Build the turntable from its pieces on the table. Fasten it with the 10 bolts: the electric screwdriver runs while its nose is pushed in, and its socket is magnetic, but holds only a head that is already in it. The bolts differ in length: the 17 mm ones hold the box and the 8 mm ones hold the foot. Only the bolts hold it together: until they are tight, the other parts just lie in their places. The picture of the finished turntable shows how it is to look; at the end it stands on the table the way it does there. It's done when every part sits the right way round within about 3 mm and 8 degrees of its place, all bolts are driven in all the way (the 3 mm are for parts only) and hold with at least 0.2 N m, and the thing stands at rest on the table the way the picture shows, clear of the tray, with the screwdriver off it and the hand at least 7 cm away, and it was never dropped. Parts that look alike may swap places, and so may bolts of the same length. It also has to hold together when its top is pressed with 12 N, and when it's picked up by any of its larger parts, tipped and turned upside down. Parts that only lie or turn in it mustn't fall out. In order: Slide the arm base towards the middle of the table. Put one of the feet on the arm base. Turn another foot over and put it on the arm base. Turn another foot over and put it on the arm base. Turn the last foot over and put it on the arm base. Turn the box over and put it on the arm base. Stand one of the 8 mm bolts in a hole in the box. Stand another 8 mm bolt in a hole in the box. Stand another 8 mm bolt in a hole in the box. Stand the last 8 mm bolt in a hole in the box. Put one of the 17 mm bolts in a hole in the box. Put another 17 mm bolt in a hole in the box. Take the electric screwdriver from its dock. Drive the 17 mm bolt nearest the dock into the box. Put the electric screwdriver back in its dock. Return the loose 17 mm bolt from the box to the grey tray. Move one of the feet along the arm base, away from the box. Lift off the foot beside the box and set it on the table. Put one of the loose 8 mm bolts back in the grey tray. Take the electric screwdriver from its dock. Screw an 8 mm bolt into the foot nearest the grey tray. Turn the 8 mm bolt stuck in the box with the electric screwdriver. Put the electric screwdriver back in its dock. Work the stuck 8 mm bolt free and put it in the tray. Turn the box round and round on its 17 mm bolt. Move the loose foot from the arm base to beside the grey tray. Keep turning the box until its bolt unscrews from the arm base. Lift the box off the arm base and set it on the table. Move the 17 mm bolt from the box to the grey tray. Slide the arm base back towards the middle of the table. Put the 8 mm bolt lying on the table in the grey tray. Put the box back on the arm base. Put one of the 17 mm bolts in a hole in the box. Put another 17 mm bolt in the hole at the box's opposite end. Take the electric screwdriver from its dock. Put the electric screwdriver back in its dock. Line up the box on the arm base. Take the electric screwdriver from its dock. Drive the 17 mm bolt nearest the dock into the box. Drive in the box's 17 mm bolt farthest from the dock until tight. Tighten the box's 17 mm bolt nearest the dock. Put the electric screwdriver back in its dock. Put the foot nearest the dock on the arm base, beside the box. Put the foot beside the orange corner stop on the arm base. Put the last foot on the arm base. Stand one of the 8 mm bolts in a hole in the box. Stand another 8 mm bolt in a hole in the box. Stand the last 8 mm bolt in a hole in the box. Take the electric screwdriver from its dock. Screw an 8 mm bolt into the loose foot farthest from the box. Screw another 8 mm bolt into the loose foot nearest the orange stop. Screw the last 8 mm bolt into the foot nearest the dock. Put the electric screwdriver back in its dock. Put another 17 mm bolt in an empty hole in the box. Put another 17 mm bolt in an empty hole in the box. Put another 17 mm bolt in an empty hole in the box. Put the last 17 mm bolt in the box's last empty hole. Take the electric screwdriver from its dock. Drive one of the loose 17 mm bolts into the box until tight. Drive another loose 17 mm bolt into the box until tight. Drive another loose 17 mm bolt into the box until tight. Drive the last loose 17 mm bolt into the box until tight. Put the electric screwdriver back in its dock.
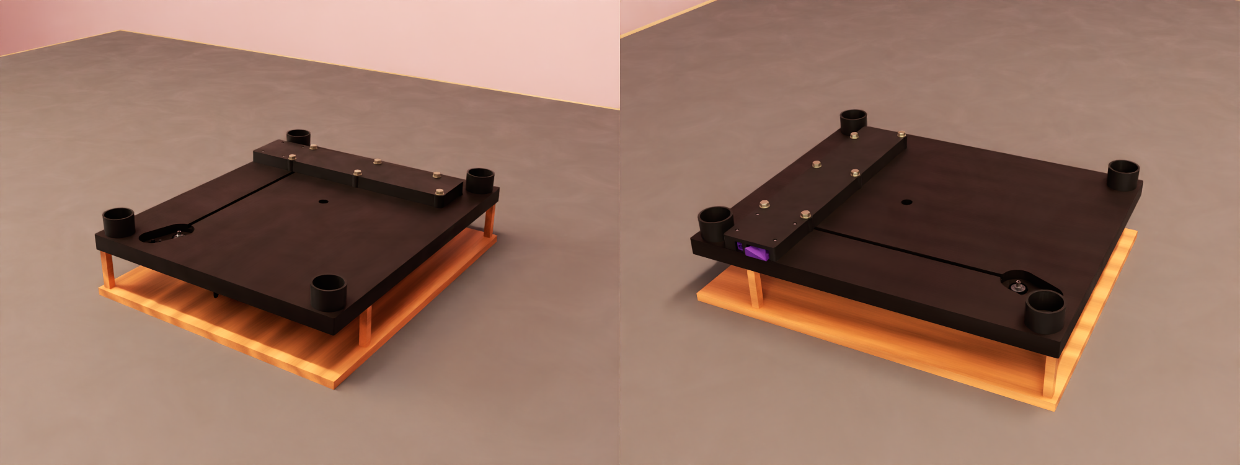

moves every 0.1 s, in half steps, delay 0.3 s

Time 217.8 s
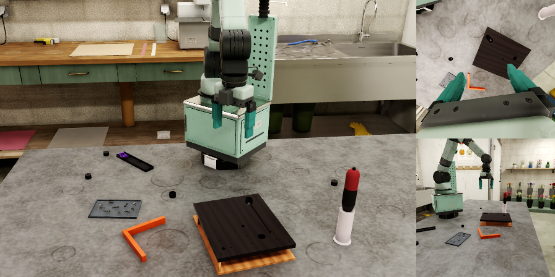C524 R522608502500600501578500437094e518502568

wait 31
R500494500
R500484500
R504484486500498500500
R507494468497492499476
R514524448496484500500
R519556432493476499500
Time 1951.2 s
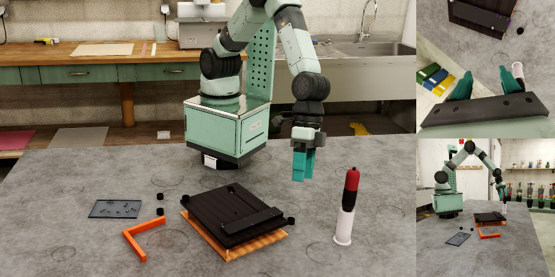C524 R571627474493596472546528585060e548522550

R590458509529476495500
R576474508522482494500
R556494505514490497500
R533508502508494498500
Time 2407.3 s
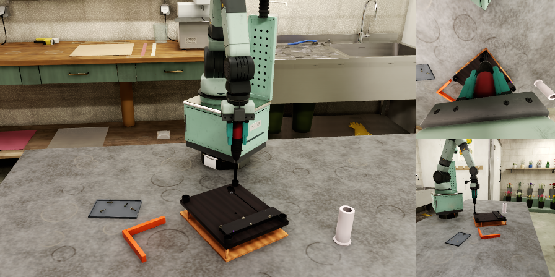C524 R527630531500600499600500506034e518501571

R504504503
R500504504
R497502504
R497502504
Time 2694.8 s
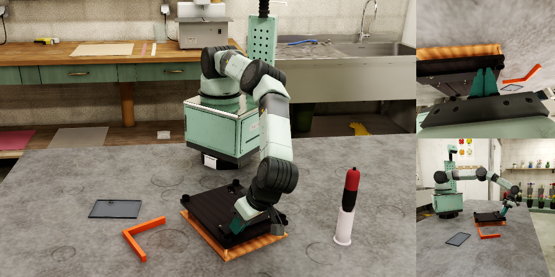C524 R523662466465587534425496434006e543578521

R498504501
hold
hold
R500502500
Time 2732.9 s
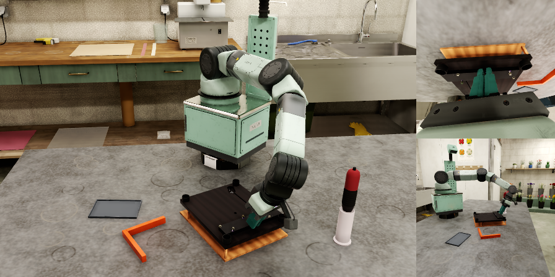C524 R535663473474589538422504438006e557579526

hold
hold
hold
hold
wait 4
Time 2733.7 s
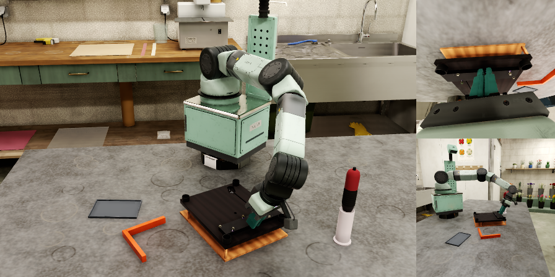C524 R535663473474589538422504438006e557579526

hold
hold
hold
hold
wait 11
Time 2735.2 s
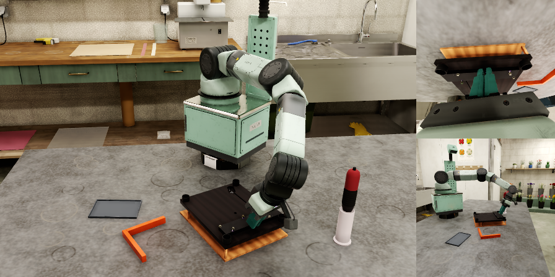C524 R535663473474589538422504438006e557579526

hold
hold
hold
hold
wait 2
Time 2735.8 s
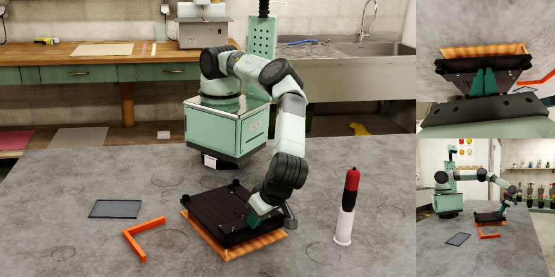C524 R535663473474589538422504438006e557579526

hold
hold
hold
hold
hold
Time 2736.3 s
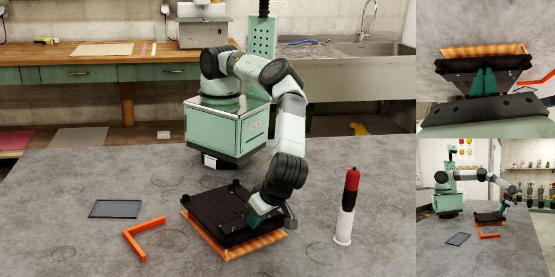C524 R535663473474589538422504438006e557579526

hold
hold
hold
hold
hold
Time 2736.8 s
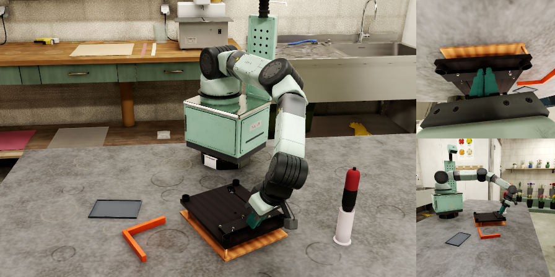C524 R535663473474589538422504438006e557579526

hold
hold
hold
hold
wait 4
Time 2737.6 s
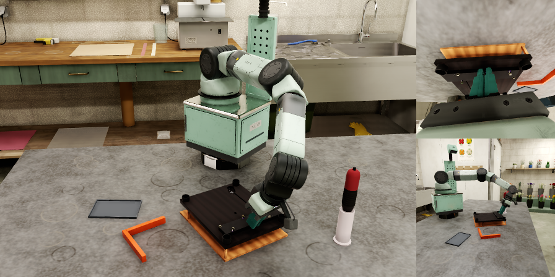C524 R535663473474589538422504438006e557579526

hold
hold
hold
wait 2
R500504500
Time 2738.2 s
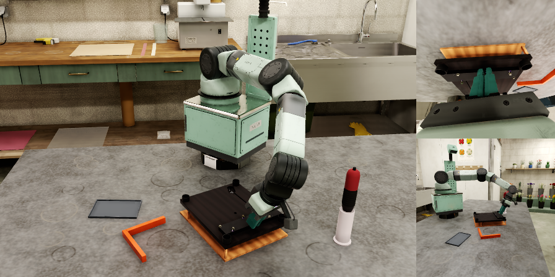C524 R535663473474589538422504438006e557579526

R500506500
R500506500
R500504500
R500504500
hold
R500502500
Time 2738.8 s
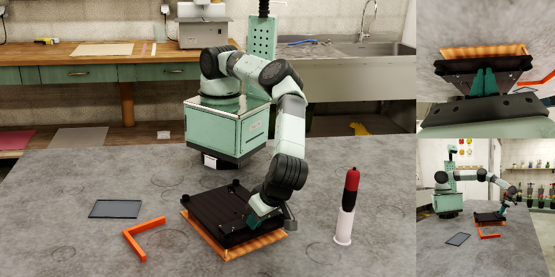C524 R535664473474589538422504438006e557580526

R500502500500500500514
R500500500500500500505
hold
hold
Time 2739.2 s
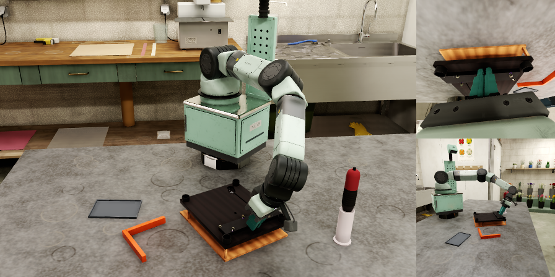C524 R535664473474589538422504438010e557580526

hold
hold
hold
hold
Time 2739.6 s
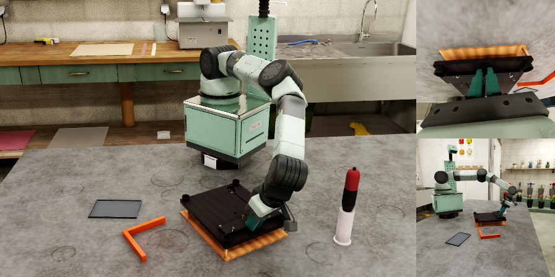C524 R535664473474589538422504438011e557580526

hold
R500498500
R500492500
R500486500
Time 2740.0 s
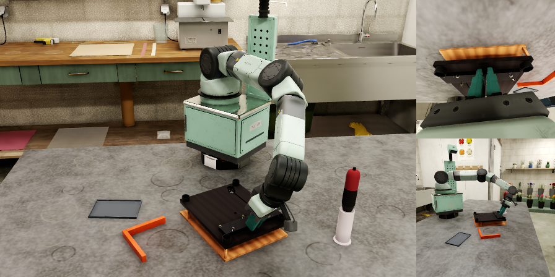C524 R535664473474589538422504438011e557580526

R500480500
R500478500
R500474500
R503460501501494497500
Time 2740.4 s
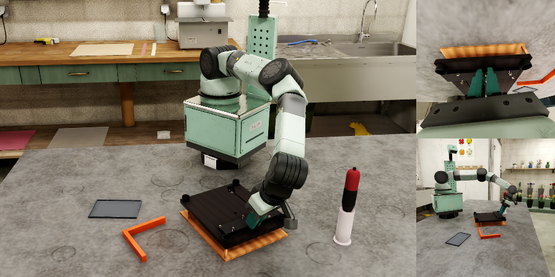C524 R535662473474589538422503438011e557578526

R507442501501484493540
R512418500501470486540
R513404499501458481540
R517394497502446478540e510412531
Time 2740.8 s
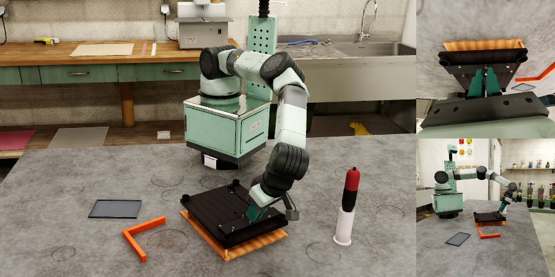C524 R536653473474589537425505434011e558572528

R519396496503440477532
R521398497502436476500
R530404499502432476500
R539412501502430476500
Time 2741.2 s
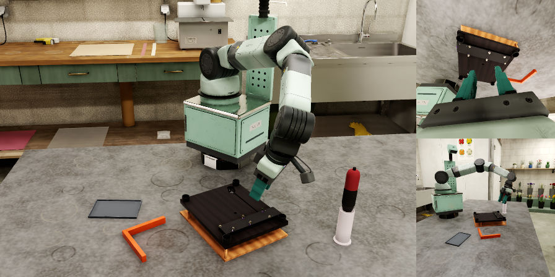C524 R540630472477593527460517410060e560554534

R552424503503430477500
R566440504502430478500
R578454504500430479500
R587470504498430480500e513476527
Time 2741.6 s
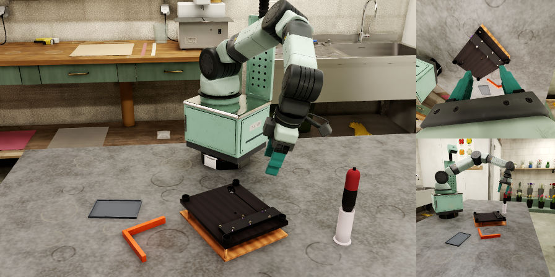C524 R547614473481596519506521402060e558538541

R594482504498428480500
R600494506497430483500
R602498507497430483500
R608504508496432484500
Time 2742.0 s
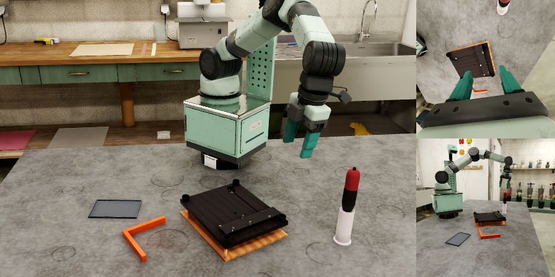C524 R565607474488599510556515418060e560533547

R608512508497434486500
R595526506496446489500
R579538506495456491500
R553544505497470495500
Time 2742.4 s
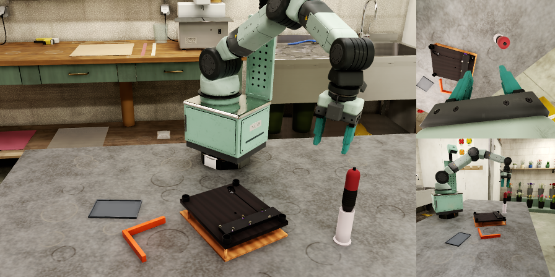C524 R589609475496600503591505459060e563533549

R530542504498482497500
R512528500499492498500
R503510501499498498500
hold
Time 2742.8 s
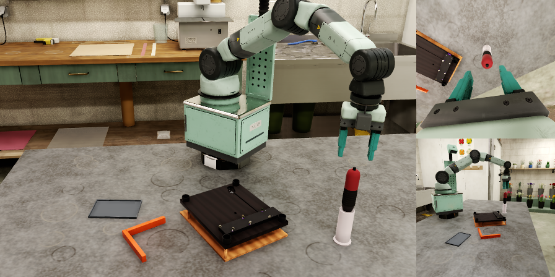C524 R599617476499600501597501478060e567538548

hold
hold
hold
hold
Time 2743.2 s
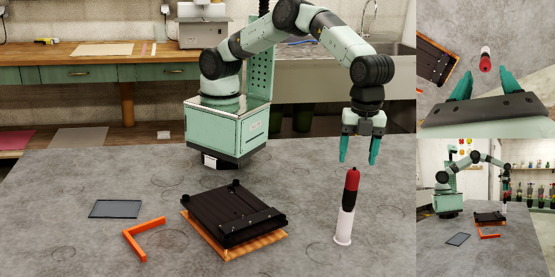C524 R599618476500600501598500478060e567538548

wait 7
R500502500500500500494
R500524500
R500552500
R500570500
R501568502
R498564501e515528494
R498556501
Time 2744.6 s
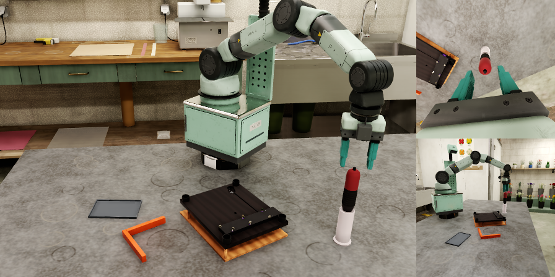C524 R599624476500600501598500478054e568541547

R500550500
R500542500
R500528500
R500514500
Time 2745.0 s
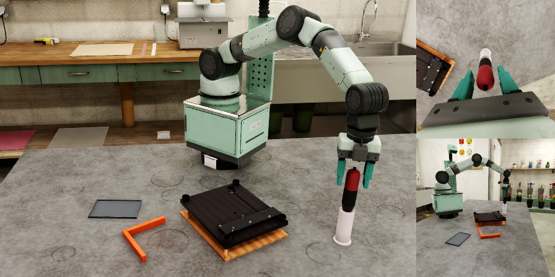C524 R599637476500600501597500478054e571546545

R500504500
hold
R500500500
R500500500500500500460
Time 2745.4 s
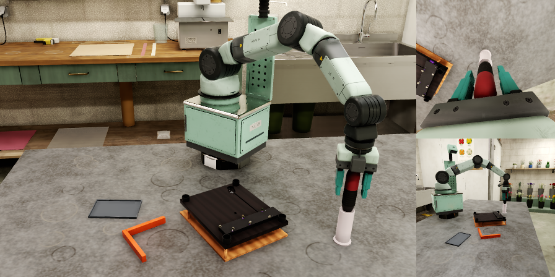C524 R599642476500600501598500478054e571548544

R500500500500500500460
R500500500500500500460
R500500500500500500460
R502500499
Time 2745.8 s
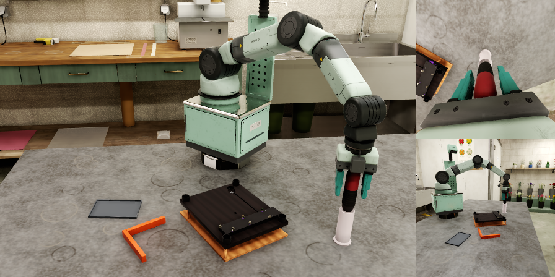C524 R599642476500600501598500478035e571548544

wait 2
R502494499
R502488499
R502470499
R500452500
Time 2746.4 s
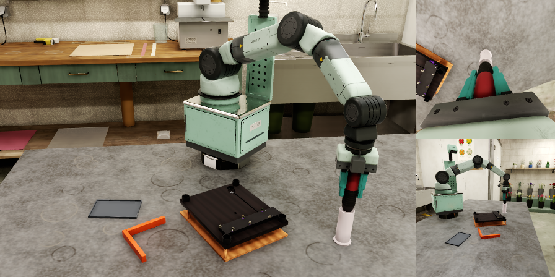C524 R599642476499600501598501478034e571549544

R500434500
R500424500
R500414500
R500414500
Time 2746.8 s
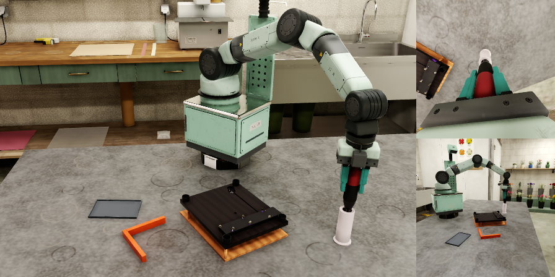C524 R599634476500600501598500478034e570544546

R498422501
R498436501
R500458500
R500474500
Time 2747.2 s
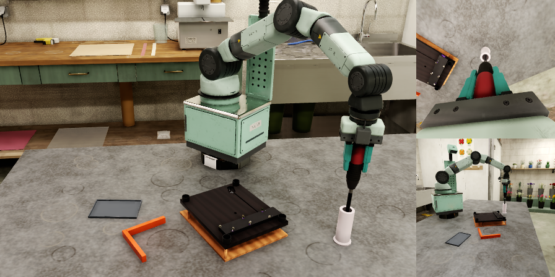C524 R599617476500600501598500478034e567537549

R499488498
hold
R500498500
hold
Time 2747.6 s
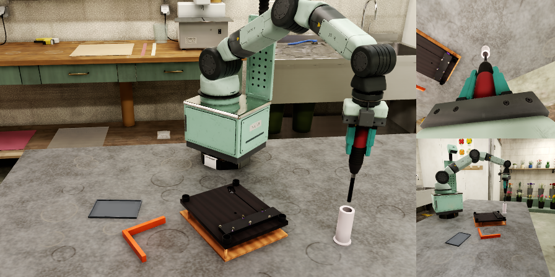C524 R599611477500600501598500478034e566535549

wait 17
R500494500
R500488500
R489484501
R472484507500498500500
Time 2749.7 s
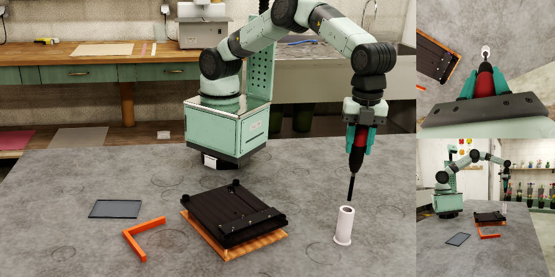C524 R599611476500600501598500478034e566535549

R447490512500494500500
R423500518500490500500e472452523
R405510523500486500500
R402514525500484500500
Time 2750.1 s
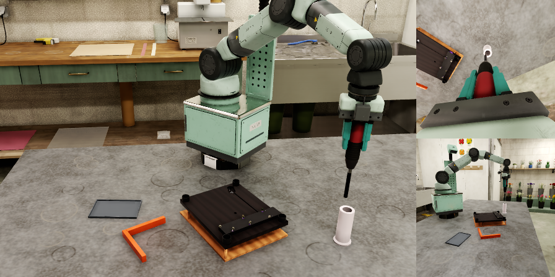C524 R591608478500600501598500481034e563531551

R398516527500484500500
R401516528501482502500
R405514526501482502500
R403514523501484502500
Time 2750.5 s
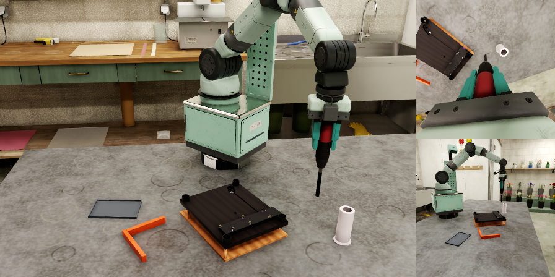C524 R573611483501600500600499490034e555520555

R407514522500486500500
R418516521500490500500
R435520518498492501500
R458524512
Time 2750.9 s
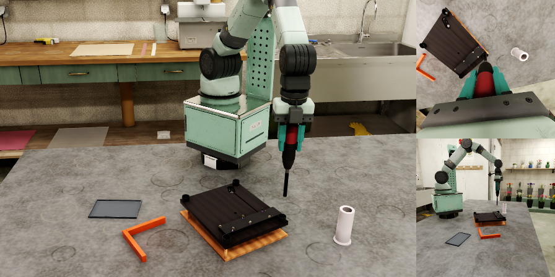C524 R554615488500600501600500502034e545514557

R479520507e502504495
R494510501
hold
R500498500
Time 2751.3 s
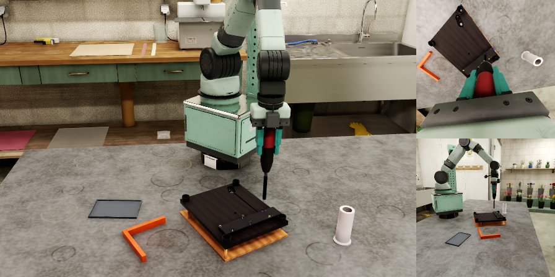C524 R544620491500600500600500506034e541513557

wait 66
R502506499501498502500
R504518495
R504524495502500503500
R503520496
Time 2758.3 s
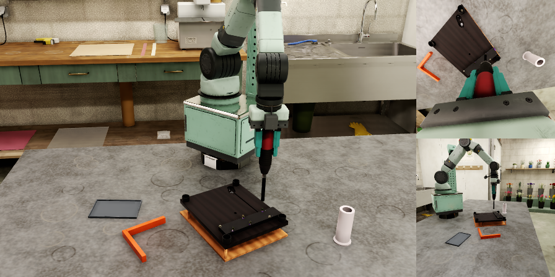C524 R544620491500600500600500506034e542513557

R502514499
R502510499
R500504500
hold
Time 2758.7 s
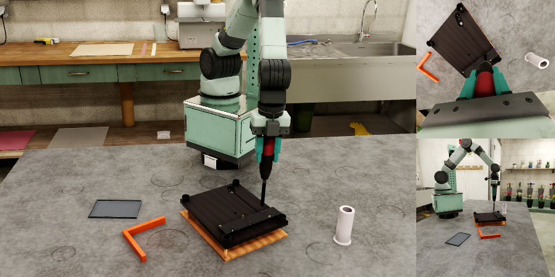C524 R544625490498600501600502506034e544516554

hold
R500498500
hold
hold
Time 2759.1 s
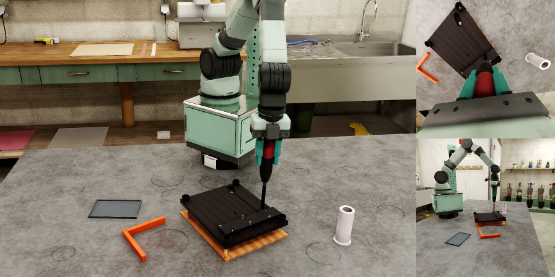C524 R545626490498600501600502506034e544516554

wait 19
R500498500501500497500
R497498499
R497500499
R500502500
R500504500
R500504500
hold
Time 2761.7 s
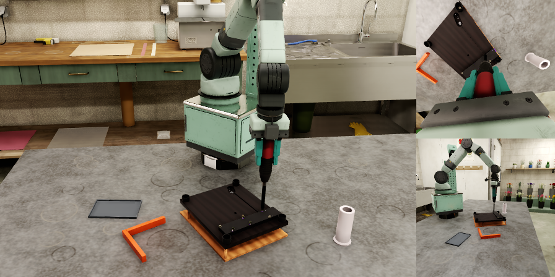C524 R544626490499600501600501506034e543517553

R500504500
hold
hold
hold
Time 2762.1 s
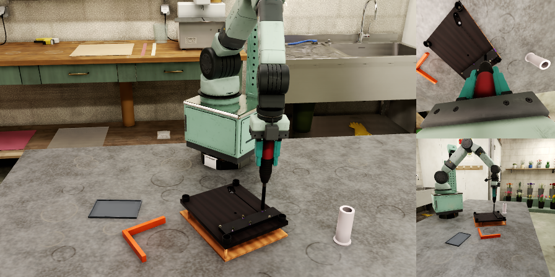C524 R544627490499600501600501506034e543517553

hold
hold
hold
hold
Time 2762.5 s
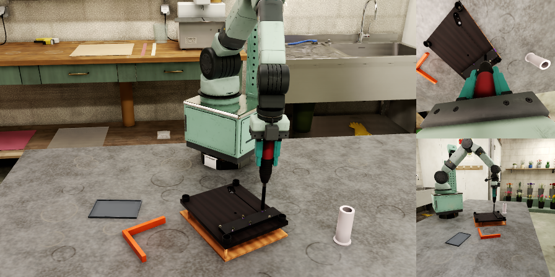C524 R544627490499600501600501506034e543517553

hold
hold
hold
hold
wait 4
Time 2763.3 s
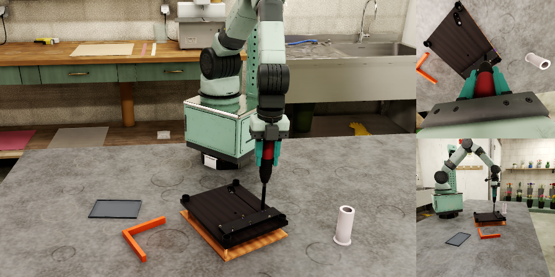C524 R544627490499600501600501506034e543517553

hold
hold
hold
hold
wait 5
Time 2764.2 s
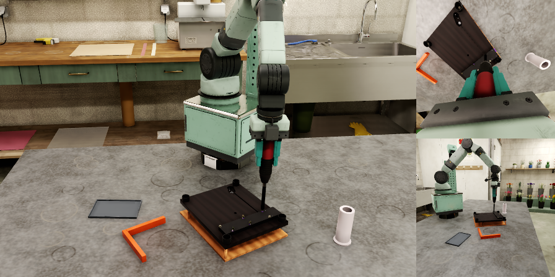C524 R544627490499600501600501506034e543517553

hold
hold
hold
hold
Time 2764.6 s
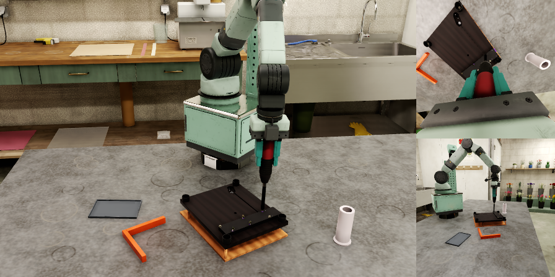C524 R544627490499600501600501506034e543517553

hold
hold
hold
hold
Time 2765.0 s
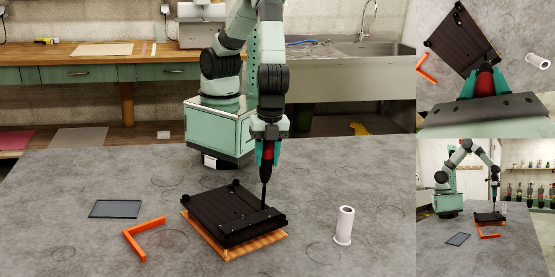C524 R544627490499600501600501506034e543517553

hold
hold
hold
hold
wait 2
